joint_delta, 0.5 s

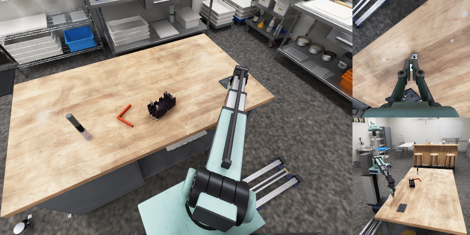R joints 47 80 126 128 0 -80 -18, 528 -515 55, 0 0 -100, 48 88 0, 4. Torso joints 680. Base. Camera 20 138 899, 52 -25 -82, -44 -90 0

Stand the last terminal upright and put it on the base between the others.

R449530480481499470483496
